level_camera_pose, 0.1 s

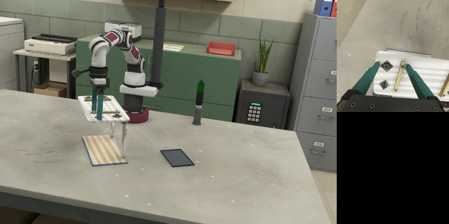R -227 464 1304, -1 100 0, -40 -1 92, 76. Camera 669, 3 32 95, 100 -9 0
R443616576499600500460499592076

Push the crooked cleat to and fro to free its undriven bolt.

R443614576
